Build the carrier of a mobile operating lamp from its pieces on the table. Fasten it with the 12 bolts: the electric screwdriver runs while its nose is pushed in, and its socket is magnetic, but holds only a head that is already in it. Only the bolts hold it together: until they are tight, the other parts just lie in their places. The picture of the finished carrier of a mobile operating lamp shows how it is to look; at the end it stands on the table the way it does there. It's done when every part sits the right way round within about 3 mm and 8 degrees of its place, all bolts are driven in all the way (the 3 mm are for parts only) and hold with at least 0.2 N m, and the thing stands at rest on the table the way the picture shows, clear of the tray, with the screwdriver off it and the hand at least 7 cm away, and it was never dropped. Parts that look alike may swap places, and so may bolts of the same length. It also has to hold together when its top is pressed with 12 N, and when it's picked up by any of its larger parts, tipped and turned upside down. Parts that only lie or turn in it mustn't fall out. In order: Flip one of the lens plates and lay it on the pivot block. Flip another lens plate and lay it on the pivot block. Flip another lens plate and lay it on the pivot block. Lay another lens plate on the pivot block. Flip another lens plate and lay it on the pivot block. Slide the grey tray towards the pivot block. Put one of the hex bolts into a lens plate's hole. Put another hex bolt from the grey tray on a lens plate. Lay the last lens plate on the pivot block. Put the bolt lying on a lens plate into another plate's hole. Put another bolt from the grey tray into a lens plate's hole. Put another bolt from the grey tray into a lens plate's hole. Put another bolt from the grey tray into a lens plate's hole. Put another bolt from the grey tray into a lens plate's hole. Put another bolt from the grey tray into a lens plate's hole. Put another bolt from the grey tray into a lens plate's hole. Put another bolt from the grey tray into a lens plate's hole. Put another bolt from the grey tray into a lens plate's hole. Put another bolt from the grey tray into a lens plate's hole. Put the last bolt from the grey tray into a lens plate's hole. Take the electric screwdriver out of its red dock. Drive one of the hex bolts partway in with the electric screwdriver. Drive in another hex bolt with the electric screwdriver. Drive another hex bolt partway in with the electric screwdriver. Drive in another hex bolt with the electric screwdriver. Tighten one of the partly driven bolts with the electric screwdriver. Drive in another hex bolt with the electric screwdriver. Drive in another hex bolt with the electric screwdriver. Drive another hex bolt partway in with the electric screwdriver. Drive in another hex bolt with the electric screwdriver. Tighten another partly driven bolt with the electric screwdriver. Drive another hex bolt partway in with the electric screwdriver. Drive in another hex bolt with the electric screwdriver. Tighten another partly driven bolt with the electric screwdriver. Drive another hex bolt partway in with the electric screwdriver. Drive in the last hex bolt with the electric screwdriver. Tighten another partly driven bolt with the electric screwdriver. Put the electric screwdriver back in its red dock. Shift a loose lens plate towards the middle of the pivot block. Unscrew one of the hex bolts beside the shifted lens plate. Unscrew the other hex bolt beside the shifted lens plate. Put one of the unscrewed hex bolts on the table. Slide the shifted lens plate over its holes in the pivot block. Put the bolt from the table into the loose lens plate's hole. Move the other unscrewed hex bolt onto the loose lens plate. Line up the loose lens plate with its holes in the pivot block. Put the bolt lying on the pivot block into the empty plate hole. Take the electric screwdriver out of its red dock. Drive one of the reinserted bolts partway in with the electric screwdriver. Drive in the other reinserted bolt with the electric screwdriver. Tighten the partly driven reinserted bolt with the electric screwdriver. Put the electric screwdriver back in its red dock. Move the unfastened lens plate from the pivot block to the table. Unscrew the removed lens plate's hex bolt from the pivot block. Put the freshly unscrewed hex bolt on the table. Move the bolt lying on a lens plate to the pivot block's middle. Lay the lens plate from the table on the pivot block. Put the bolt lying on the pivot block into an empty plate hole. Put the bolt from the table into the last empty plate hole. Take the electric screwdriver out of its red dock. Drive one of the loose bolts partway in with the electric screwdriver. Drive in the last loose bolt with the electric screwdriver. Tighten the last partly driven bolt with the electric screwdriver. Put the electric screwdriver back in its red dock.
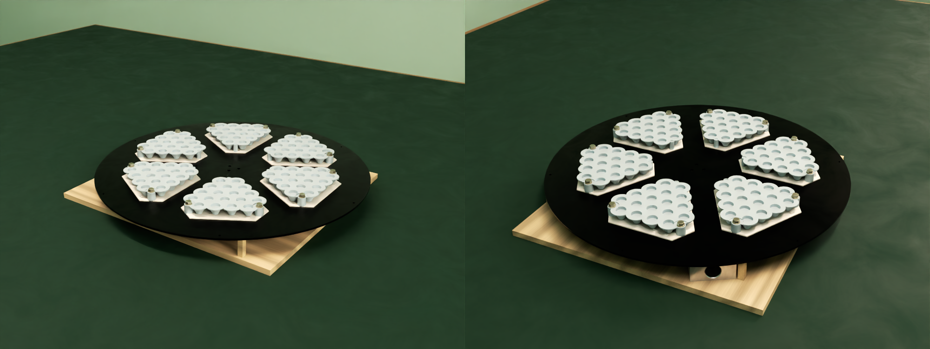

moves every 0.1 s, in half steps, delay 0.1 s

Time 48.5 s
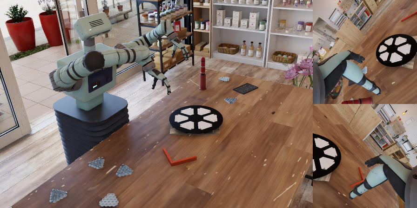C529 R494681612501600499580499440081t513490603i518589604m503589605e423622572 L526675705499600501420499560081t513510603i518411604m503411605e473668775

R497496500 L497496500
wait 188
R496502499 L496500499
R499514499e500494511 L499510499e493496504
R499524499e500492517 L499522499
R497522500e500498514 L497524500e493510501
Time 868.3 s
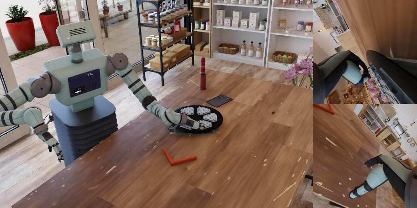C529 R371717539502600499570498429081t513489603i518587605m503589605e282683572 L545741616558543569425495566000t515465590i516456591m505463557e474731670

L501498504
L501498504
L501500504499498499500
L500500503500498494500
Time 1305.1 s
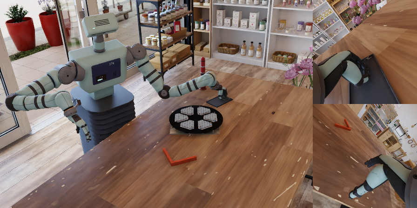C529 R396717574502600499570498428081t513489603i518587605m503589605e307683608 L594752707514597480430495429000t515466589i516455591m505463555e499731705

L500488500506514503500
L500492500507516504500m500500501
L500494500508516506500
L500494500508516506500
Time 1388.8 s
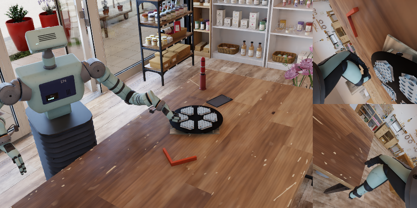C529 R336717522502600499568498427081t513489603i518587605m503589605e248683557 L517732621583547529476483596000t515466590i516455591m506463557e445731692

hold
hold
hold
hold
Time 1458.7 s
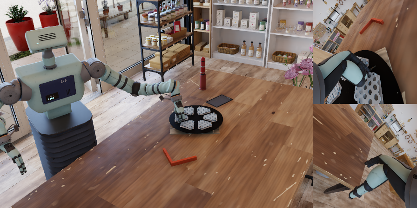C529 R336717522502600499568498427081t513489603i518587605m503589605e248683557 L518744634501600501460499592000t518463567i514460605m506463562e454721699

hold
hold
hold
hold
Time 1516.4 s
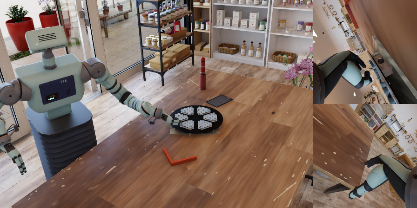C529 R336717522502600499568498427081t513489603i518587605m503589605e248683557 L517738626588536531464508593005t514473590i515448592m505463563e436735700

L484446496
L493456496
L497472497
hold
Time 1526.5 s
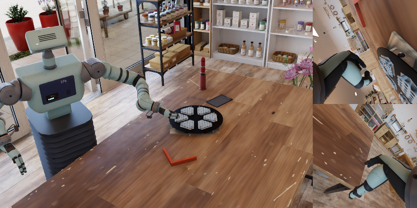C529 R336717522502600499568498427081t513489603i518587605m503589605e248683557 L515729625588535531464508593005t514473590i515448592m505463563e458709708

hold
hold
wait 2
Lt500503500i499497500
L501498504497494503500t500508501i499492500
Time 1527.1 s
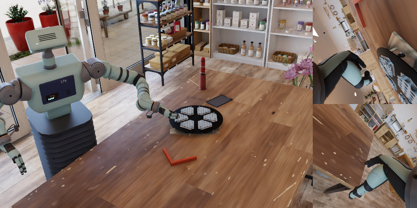C529 R336717522502600499568498427081t513489603i518587605m503589605e248683557 L515729625588536531464508593005t514474590i515448592m505463563e458709708

L503500509494488506500
L506498511490482510500t500505500
L510496516489474514500
L511496517489470517500
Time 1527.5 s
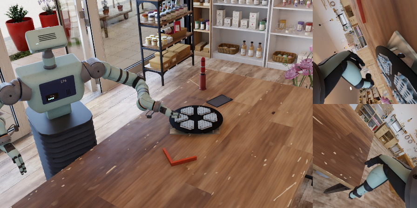C529 R336717522502600499568498427081t513489603i518587605m503589605e248683557 L516729628580545540451511586016t514480591i514440592m505463563e457714705

L511494517489470517500
L514496520487470515500e495524466
L515496519487470515500
L514494517487470515500
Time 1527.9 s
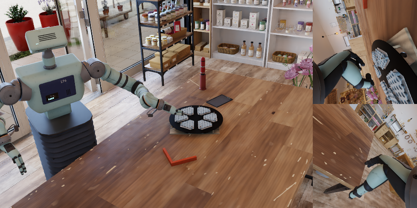C529 R336717522502600499568498427081t513489603i518587605m503589605e248683557 L520729632563558552431511571016t514481591i514440592m505463563e455720698

L513494519487470515500
L514496520487470515500
L515496519487470515500
L515496519486468514500
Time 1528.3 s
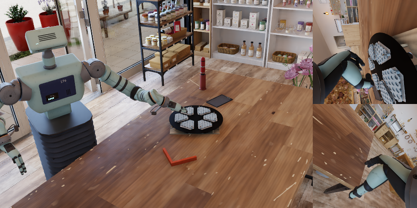C529 R336717522502600499568498427081t513489603i518587605m503589605e248683557 L523729637541571557415507552016t514481591i514440592m505463563e453724688

L514496520484470510500
L511494520483470508500
L513492521482470504500
L513492521480470503500e503500475
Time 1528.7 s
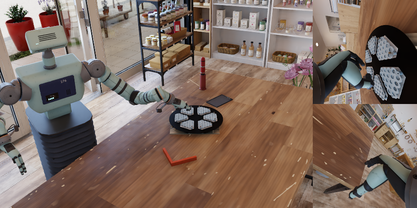C529 R336717522502600499568498427081t513489603i518587605m503589605e248683557 L526729641523581554405507530016t514481591i514440592m505463563e452727680

L513492521480470503500
L514492523480470503500
L514492523480470503500
L514494523480470503500
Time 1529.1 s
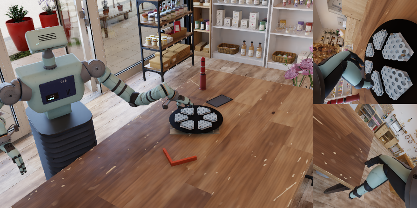C529 R336717522502600499568498427081t513489603i518587605m503589605e248683557 L528728646509589544400507506016t514481591i514440592m505463563e453727674

L514492523480470503500
L512492524480470503500
L511494523480470503500
L511496523480470500500
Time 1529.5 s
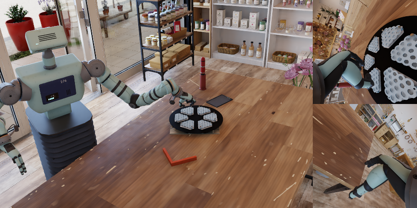C529 R336717522502600499568498427081t513489603i518587605m503589605e248683557 L531728651498595530402504481016t514481591i514440592m505463563e454726668

L511498523482470496500
L511500523482470493500
L510500521482470490500e501498501
L511502520483470489500
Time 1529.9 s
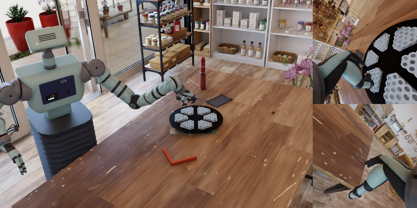C529 R336717522502600499568498427081t513489603i518587605m503589605e248683557 L533729656497599515409504459016t514481591i514440592m505463563e454725667

L511502520483470489500
L510502521482470490500
L510502521482470490500
L508504523483470489500
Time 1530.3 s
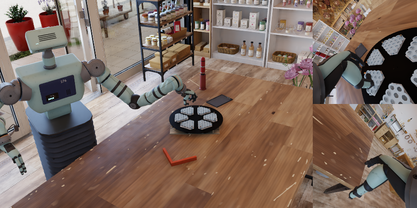C529 R336717522502600499568498427081t513489603i518587605m503589605e248683557 L536730660503600501422503438016t514481591i514440592m505463563e454725665

L508504523483470489500
L508504523485472490500
L510504521485474490500
L507502516489480491500
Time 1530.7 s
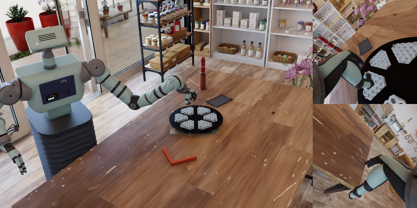C529 R336717522502600499568498427081t513489603i518587605m503589605e248683557 L538732665512599490437500422016t514481591i514440592m505463563e453725665

L503498509493488496500
hold
hold
L499498501
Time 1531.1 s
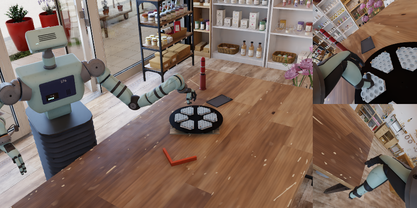C529 R336717522502600499568498427081t513489603i518587605m503589605e248683557 L538732666515598487441498419016t514481591i514440592m505463563e453725664

hold
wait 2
B499505500
B498514500
L503500506 B496525500
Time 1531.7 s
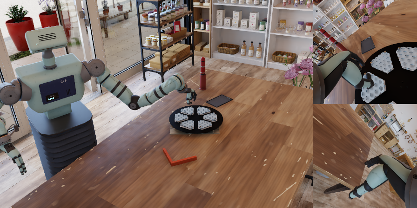C529 R337717522502600499568498427081t513489603i518587605m503589605e250683559 L539731666515598488441499419016t514481591i514440592m505463563e455725666

B494535501
B493544501
B492551501
B491556501
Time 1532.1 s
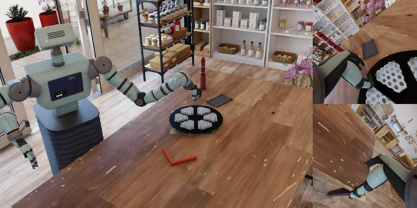C529 R350717534502600499569498427081t513489603i518587605m503589605e264683571 L552732679515598487442499419016t514481591i514440592m505463563e469725679

B490561501
B490564501
B490564501
B489563502
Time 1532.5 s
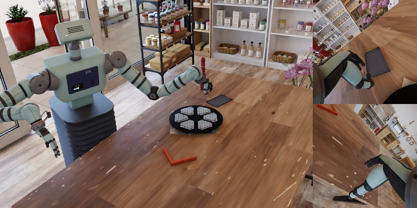C529 R371717553502600499569498427081t513489603i518587605m503589605e285683590 L572732698515598488442499419016t514481591i514440592m505463563e490725699

B490560502
B491554501
B492548501
B494540501
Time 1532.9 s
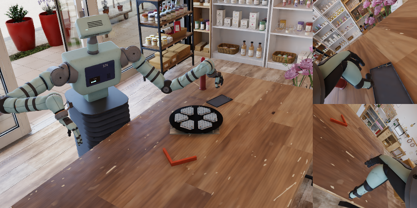C529 R391717571502600499569498428081t513489603i518587605m503589605e304683607 L592733717515598487442498418016t514481591i514440592m505463563e508725716

B495531500
B497521500
B499510500
hold
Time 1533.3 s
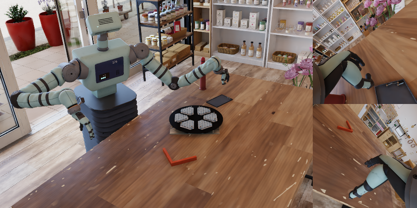C529 R400716580502600498569498428081t513489603i518587605m503589605e311683613 L601733726515598487442498418016t514481591i514440592m505463563e515725723

hold
hold
hold
L501500504500498500500
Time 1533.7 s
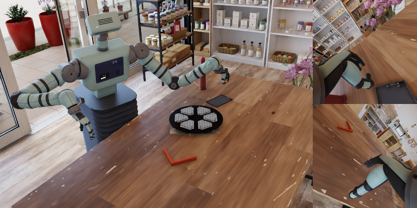C529 R399717579502600499569498428081t513489603i518587605m503589605e311683613 L600732725515598488442499418016t514481591i514440592m505463563e515725723

hold
hold
hold
hold
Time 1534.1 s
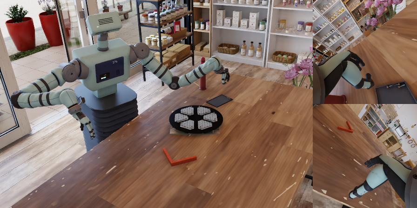C529 R400717579502600499569498428081t513489603i518587605m503589605e311683613 L601732725515598488443499418016t514481591i514440592m505463563e515725723

hold
hold
L497500500
L496504496
L493512490500502500500
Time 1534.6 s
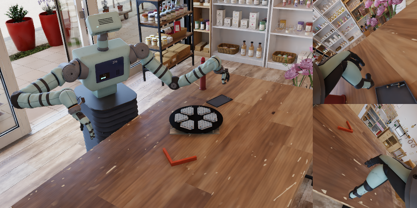C529 R400717579502600499569498428081t513489603i518587605m503589605e311683613 L600733725515598488443499418016t514481591i514440592m505463563e515726722

L486522480
L485528473499502499500
L486532472499504499500
L487530479500504500500
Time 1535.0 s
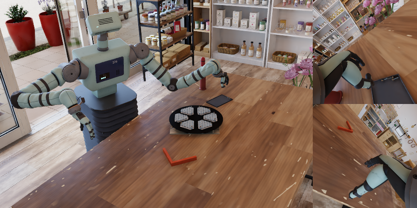C529 R400717579502600499569498428081t513489603i518587605m503589605e311683613 L598738720516598487441499419016t514481591i514440592m505463563e511729721

L490520487
L494512491
hold
hold
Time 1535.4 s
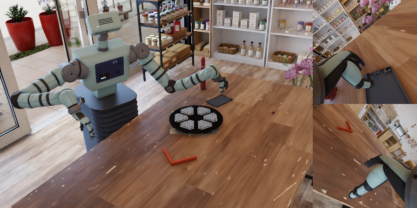C529 R400717579502600499569498428081t513489603i518587605m503589605e311683613 L596743717515598487440499420016t514481591i514440592m505463563e509730721

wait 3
Li500501501
Lt500496497i499501506
Lt501489490i500512511
Lt502485484i500517511
Lt503487481i501518506
